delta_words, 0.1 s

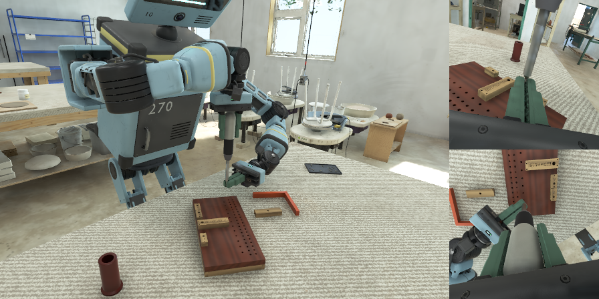R 22 255 771, -1 100 0, -93 -1 -36, 35. L 27 424 777, -70 5 -71, -71 -1 70, 2. Base. Camera 1303, 1 37 93, 100 -4 0

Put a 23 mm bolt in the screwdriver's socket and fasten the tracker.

R left 2 near 2 tipaway 0 close 34 L left 1 up 1 near 1 tipaway 0 open 3 B500500500
